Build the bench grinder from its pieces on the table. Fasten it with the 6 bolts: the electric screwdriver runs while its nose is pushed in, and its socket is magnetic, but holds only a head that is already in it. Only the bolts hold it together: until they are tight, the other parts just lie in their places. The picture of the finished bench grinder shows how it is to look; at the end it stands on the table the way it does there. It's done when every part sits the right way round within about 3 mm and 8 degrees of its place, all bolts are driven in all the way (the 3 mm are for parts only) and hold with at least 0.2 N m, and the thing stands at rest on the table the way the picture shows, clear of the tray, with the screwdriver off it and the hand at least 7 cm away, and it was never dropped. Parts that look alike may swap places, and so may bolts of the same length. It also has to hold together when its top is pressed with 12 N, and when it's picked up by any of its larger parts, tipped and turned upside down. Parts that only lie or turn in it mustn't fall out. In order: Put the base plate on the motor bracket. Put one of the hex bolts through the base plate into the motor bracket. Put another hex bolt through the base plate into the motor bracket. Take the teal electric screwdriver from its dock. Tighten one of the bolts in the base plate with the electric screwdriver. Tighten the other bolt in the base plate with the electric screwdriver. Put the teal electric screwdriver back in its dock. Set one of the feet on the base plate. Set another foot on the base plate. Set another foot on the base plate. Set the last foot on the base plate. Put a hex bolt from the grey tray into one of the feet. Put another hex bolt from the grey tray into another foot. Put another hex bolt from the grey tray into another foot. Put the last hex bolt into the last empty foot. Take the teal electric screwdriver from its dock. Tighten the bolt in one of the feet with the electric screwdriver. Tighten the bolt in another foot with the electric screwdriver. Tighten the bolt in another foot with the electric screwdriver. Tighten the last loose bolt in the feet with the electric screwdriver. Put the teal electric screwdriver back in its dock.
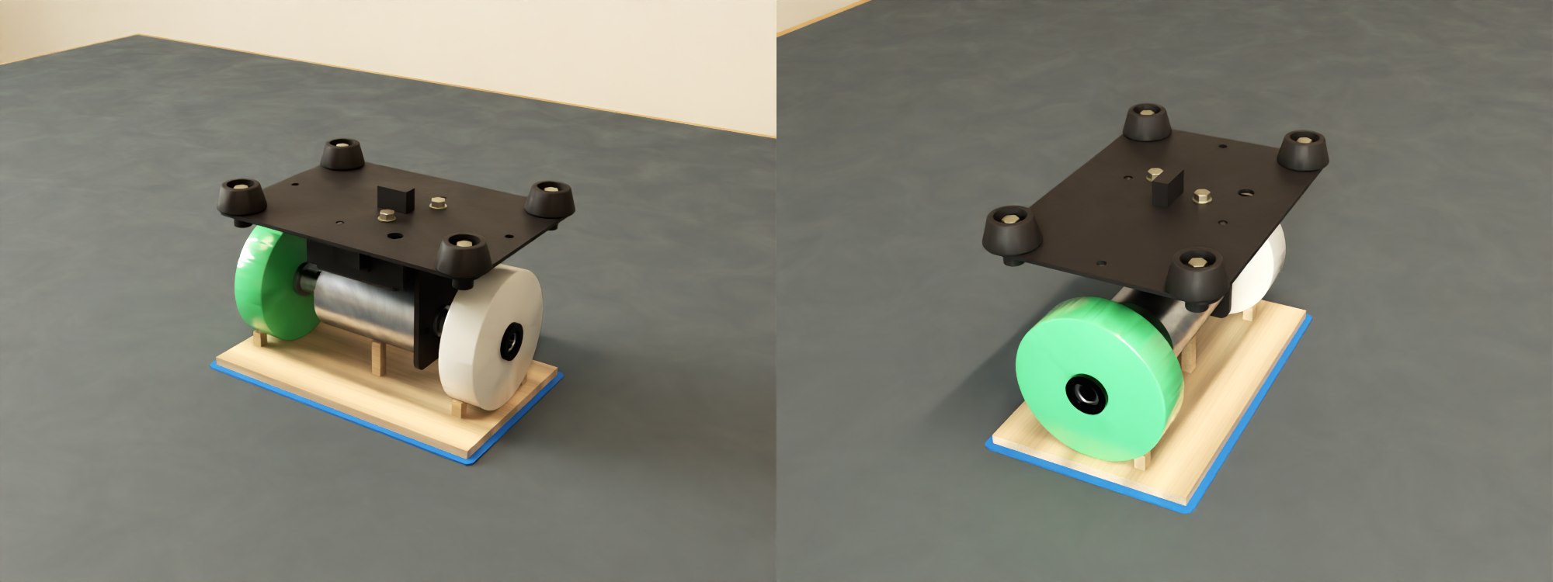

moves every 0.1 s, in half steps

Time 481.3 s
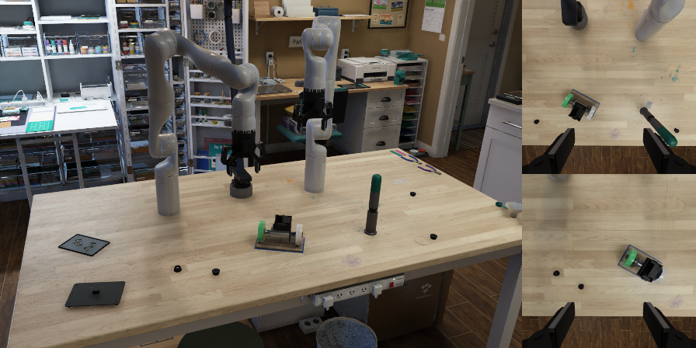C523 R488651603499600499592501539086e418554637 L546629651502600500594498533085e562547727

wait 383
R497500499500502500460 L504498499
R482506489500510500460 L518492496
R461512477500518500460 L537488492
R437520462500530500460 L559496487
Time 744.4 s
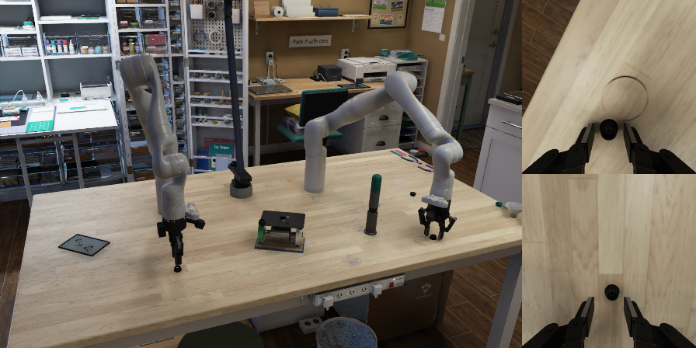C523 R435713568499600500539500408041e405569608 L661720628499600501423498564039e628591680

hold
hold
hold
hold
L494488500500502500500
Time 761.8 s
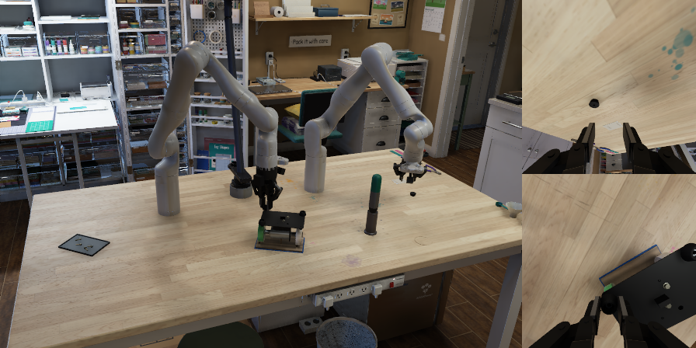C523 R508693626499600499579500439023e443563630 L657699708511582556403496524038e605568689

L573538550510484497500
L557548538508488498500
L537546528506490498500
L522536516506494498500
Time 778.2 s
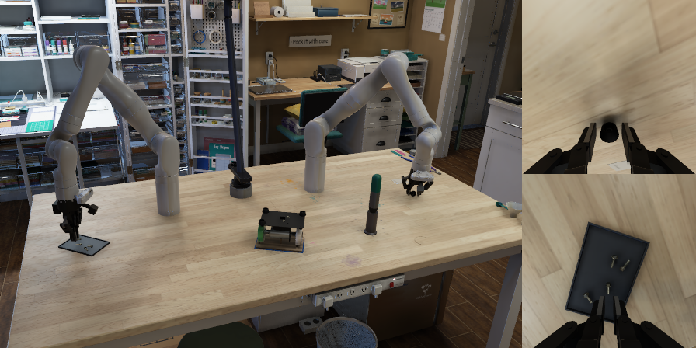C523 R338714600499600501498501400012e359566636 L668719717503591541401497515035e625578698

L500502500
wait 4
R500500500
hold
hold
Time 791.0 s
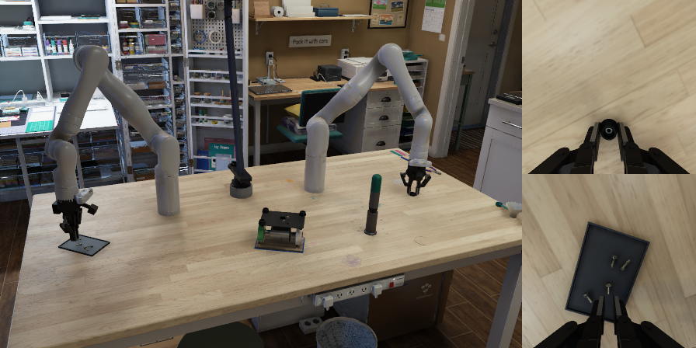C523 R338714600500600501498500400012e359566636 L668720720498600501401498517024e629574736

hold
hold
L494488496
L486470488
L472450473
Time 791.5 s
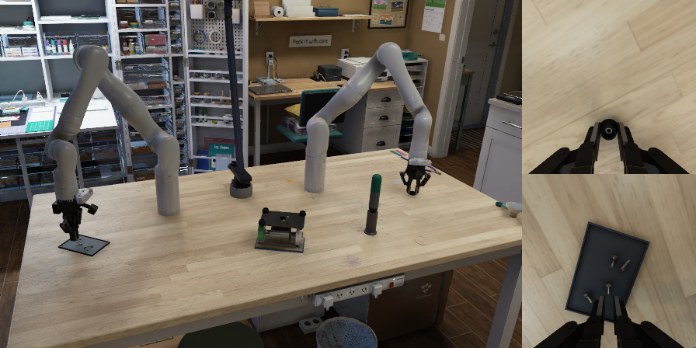C523 R338714600500600500498500400012e359566636 L667717719498600501401498516023e627572736

L454442456
L437448443
L425466436
L417480432
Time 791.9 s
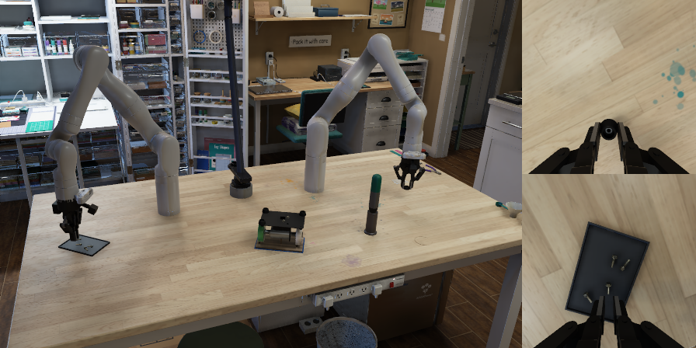C523 R338714600500600500498500400012e359566636 L654707708498600501401498516023e615563730

L418484430
L415484433
L410486437
L405486442
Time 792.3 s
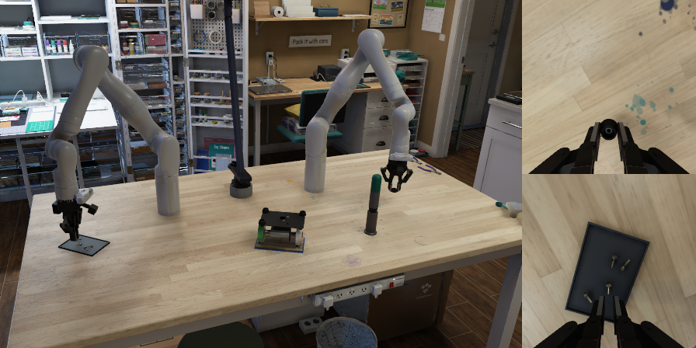C523 R338714600499600501498501400012e359566636 L637704694498600501401498516023e605558721

L405486447
L405486453
L402484456
L400484457
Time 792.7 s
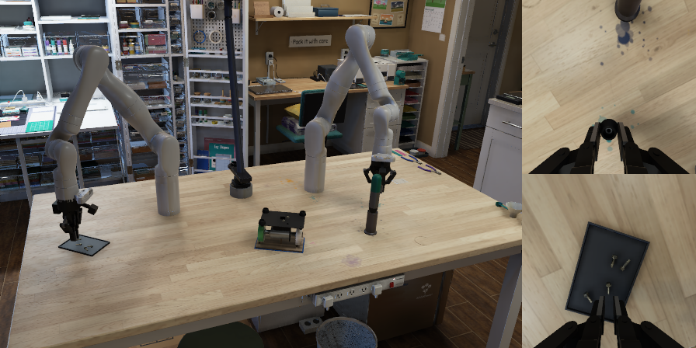C523 R338714600499600500498500400012e359566636 L616701684498600501401498516023e592554716

L401486454
L400486453
L402484450
L406484444
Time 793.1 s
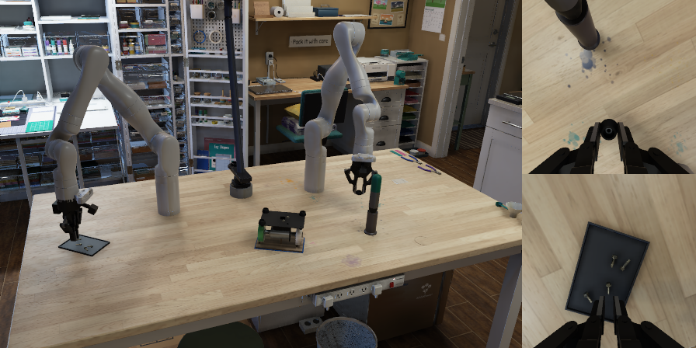C523 R338714600499600501498500400012e359566636 L595698674499600501401498516023e581551713

L410486443
L412486436
L416486429
L425488419
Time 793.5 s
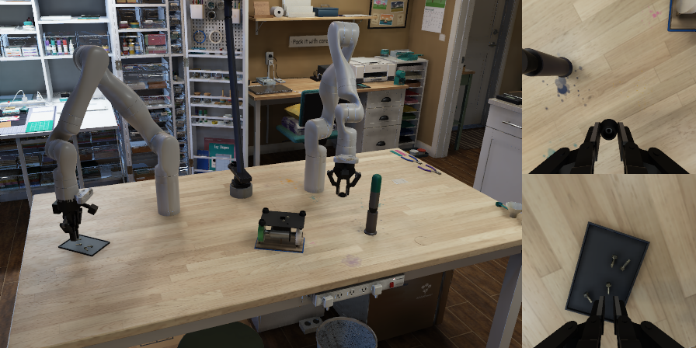C523 R338714600499600501498500400012e359566636 L577695661498600501401498516023e576551708

L432490413
L436490407
L440490406
L446488404
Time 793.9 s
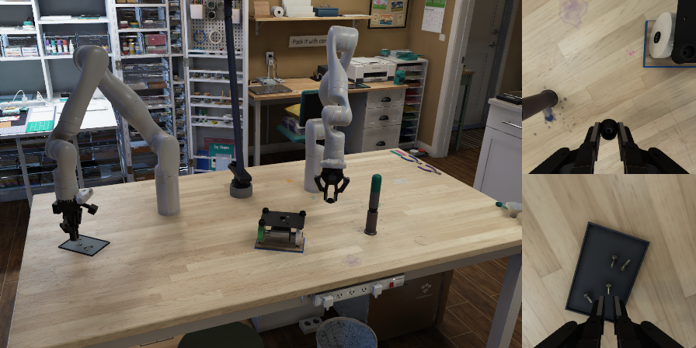C523 R338714600499600501498501400012e359566636 L563692642498600501401498516023e573555695

L448488405
L447486404
L447488404
L444486405
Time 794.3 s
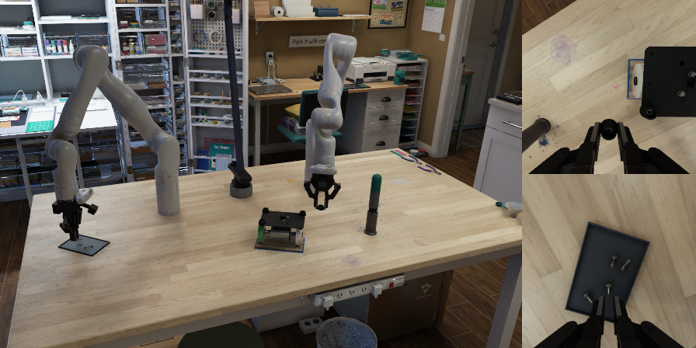C523 R338714600499600501498501400012e359566636 L552690622498600501401498517023e570561681

L439488409
L435496418
L438510434
L450520451
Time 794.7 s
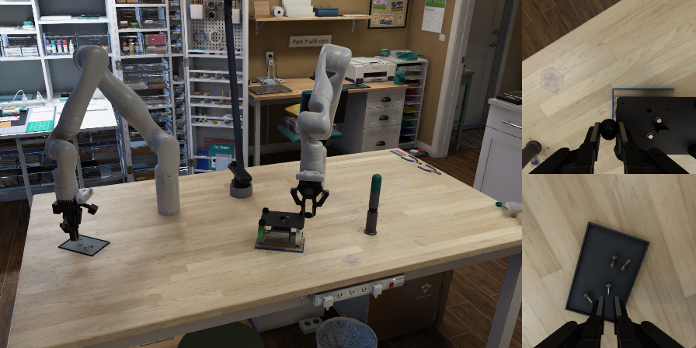C523 R338714600499600501498501400012e359566636 L539689605498600501401498516023e563569668

L465522465
L483518480
hold
L497502499
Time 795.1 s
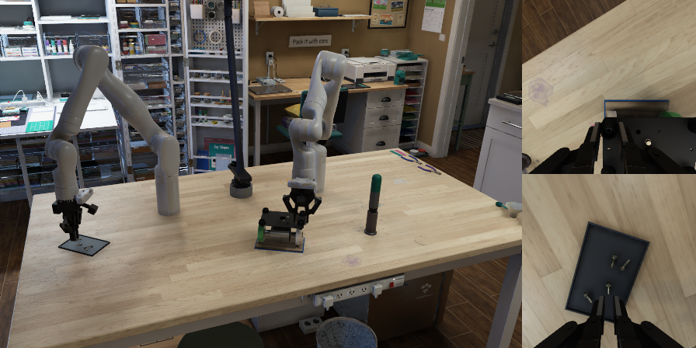C523 R338714600500600501498500400012e359566636 L534692600498600501401498517023e560573663

L501500502
hold
hold
hold
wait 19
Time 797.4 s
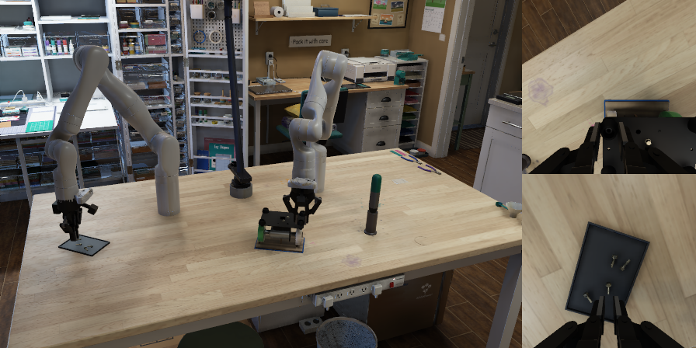C523 R338714600500600501498500400012e359566636 L534692600498600501401498517023e560572664

L501506502
L501512504
L501516504
L500514500
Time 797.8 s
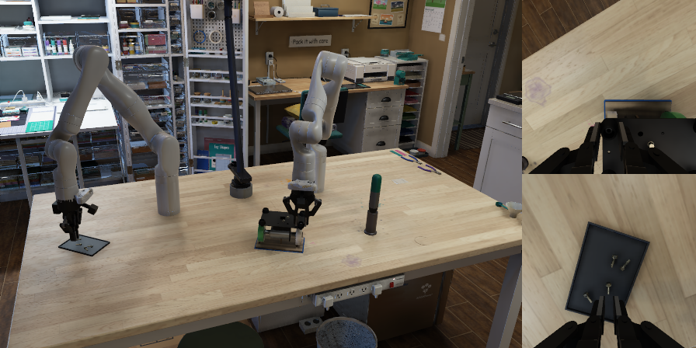C523 R338714600500600501498500400012e359566636 L535695601498600501401498517023e560573663

L500508500
hold
hold
hold
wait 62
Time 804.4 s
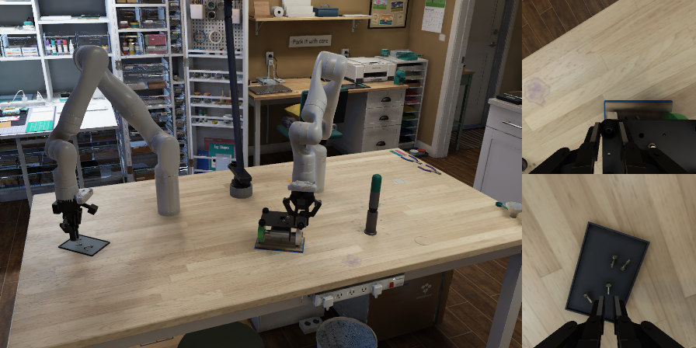C523 R338714600500600501498500400012e359566636 L535695601498600501401498517023e560573663

R500510500
R498524501500502500500
R499532503
R498528501500502500500
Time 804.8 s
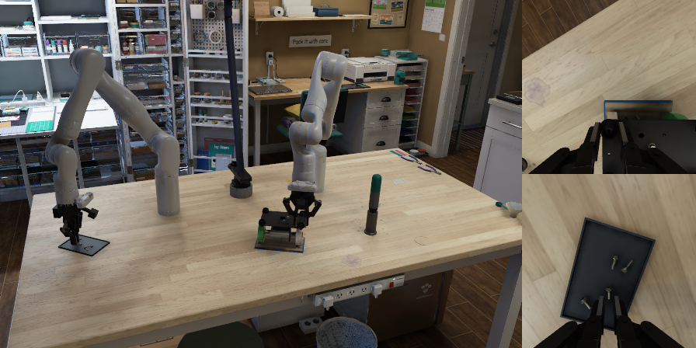C523 R338719600500600501497501400012e356568633 L535695601498600501401498517023e560573663

R500518500
hold
hold
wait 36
R500500500500500500494 L500502500500500500515
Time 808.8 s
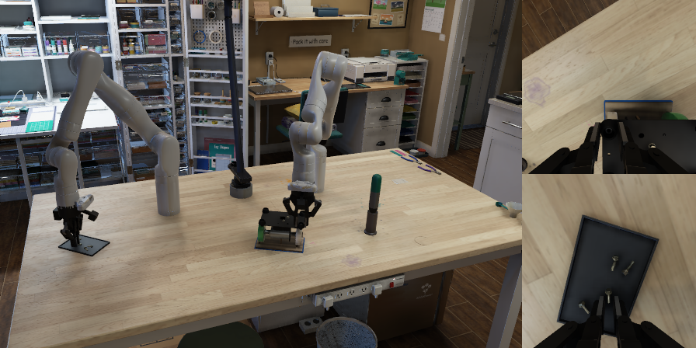C523 R338720600500600501496501400012e355569632 L535695601498600501401498517023e560573663

R500500500500500500494 L500502500500500500511
R500500500500500500494
hold
hold
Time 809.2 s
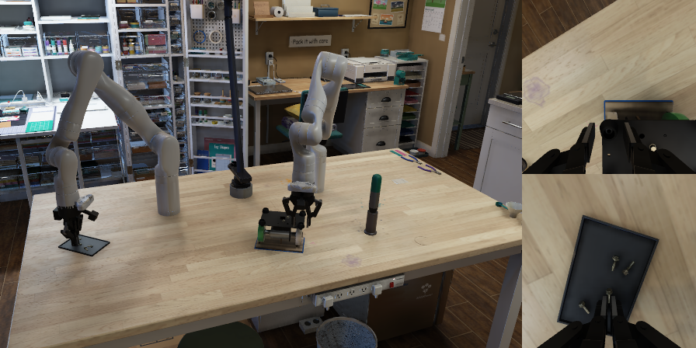C523 R338720600500600501496501400003e355569632 L535696601498600501401498517039e560573663

hold
hold
hold
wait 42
R502498499 L500496500
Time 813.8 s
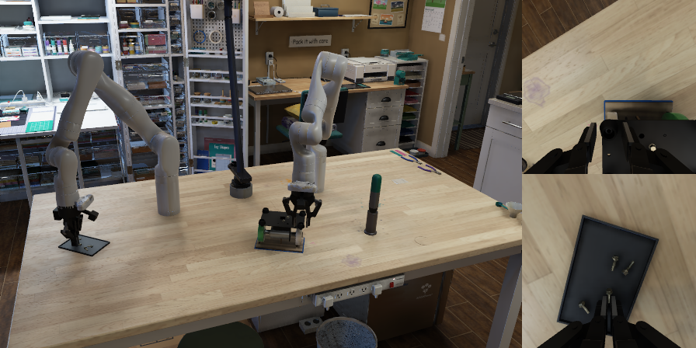C523 R338720600500600501496501400003e355569632 L535695601498600501401498517035e560573663

R504480501 L498480501
R515460499 L493462498501498502479
R546458498499496496500 L479448492501490510500
R584472500499492492500 L462450485502482520500
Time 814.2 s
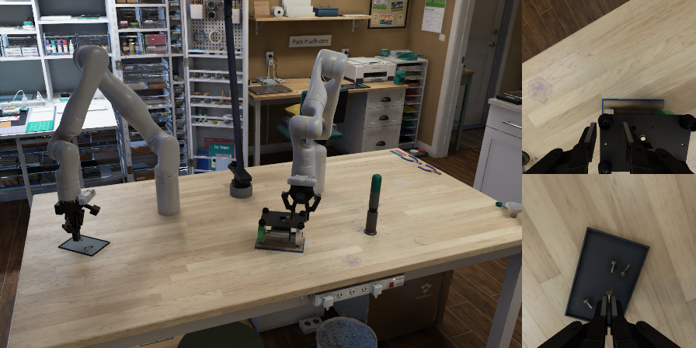C523 R342714600501600500497500400003e360565636 L533689600495600501401495514027e561571665

R606482503501490491500 L445458480501474529500
R612484501501490491500 L434470477500470534500
R614486501501490489500 L431478476497468537500
R609488500500490487500 L429478477495466537500
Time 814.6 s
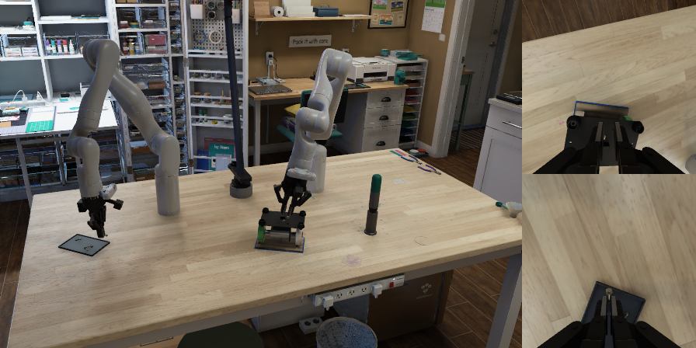C523 R365711600507600501505501400003e368561637 L520681596473596497404473494014e565571665

R609486500500488487500 L428476479493466538500
R609486500501488489500 L428480479491468537500
R611484499501490489500 L435496481492474532500
R611486499500490487500 L440514484490480528500
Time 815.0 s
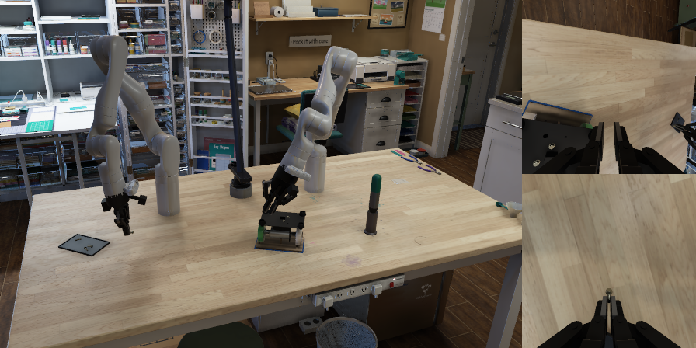C523 R388708600514599502512501401003e375558637 L505678591453587484417450476014e570570667

R613486499500490487500 L456524487492488521500
R614488501503490489500 L472526492495496512500
R612488501503490489500 L488516495
R611486499501490489500 L496508499499500503500
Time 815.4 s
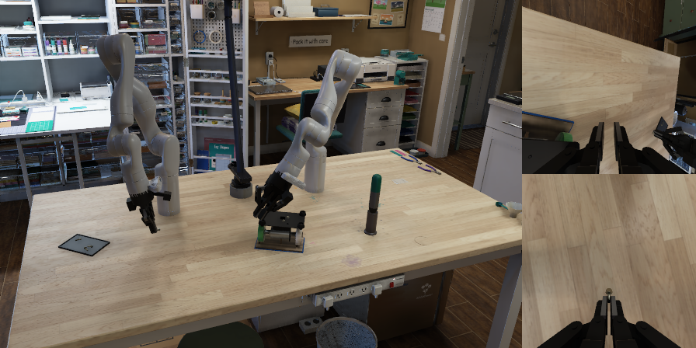C523 R412705600521598505520500402003e381557635 L499682589445581479423442474014e572573664

R612484501500490487500
R612484501502490487500 L502500499
R611486499503490489500
R613488497503488489500
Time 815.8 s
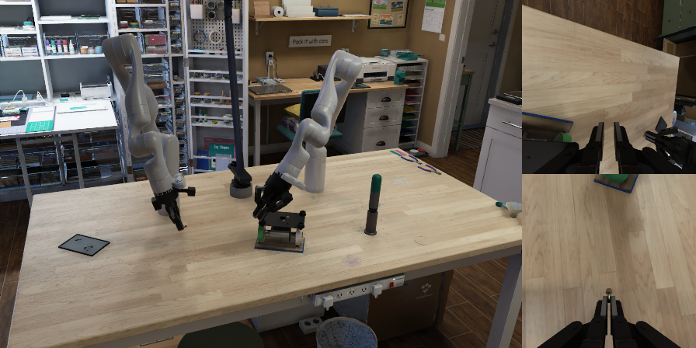C523 R435702601528596508527500404003e388558631 L498682589445581479424441474014e573573664

R613488497503488489500
R613486497503490489500
R613486499503490489500
R609486498504490486500
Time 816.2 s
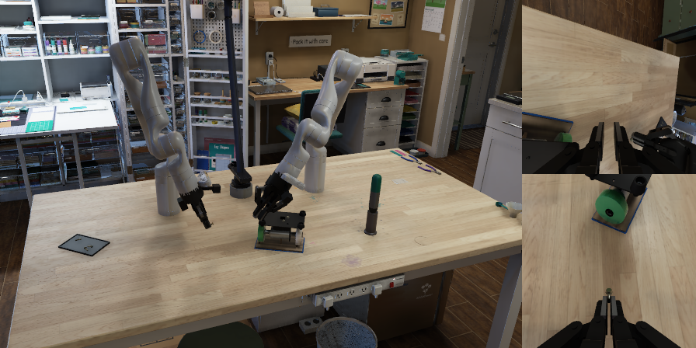C523 R459699600534593512534500406003e395560623 L499682589445581478424441474014e573573664

R602484490505492484500e519522456
R592482478506494479500
R581482463508496474500
R567484455512498471500
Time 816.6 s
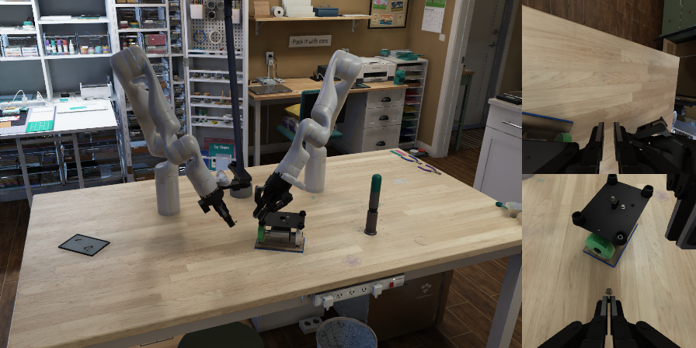C523 R479695597546587518539499408003e396566612 L499682589445581478424441474014e573573664

R559484447511500469500
R552484447511500469500
R541486453510500474500
R529490467508500480500
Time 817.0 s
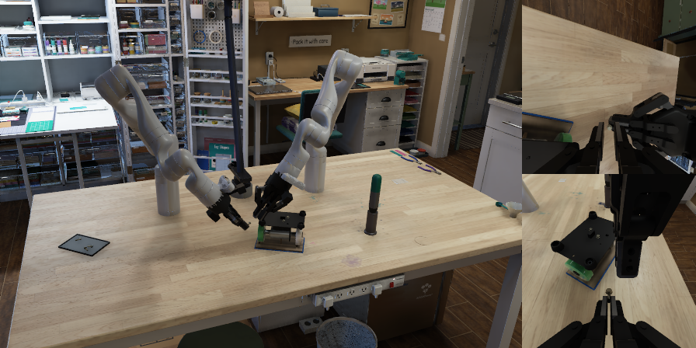C523 R489692587560576524539498408003e388580598 L499682589445581478424441474014e573573664

R517494482
R506498492501502496500
hold
hold
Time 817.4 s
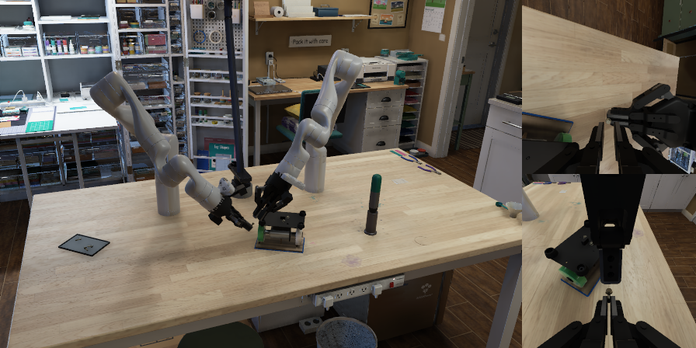C523 R492691584565571526539498408003e386583596 L498682589445581478424441474014e573573664

hold
hold
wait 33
L496506501
L489518499
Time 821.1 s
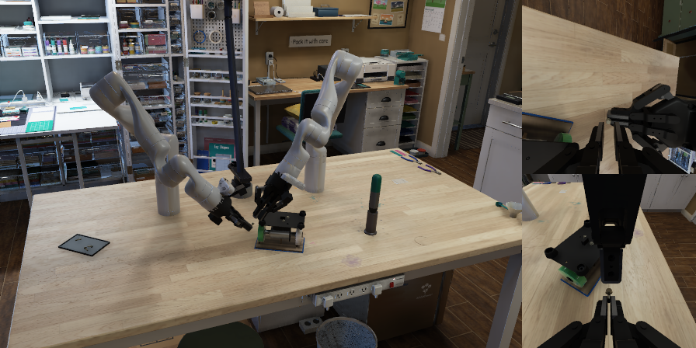C523 R492691584565571526539498408003e386583596 L498682589445581478424441474014e573573664

L483526499
L484522497
L491514497
hold
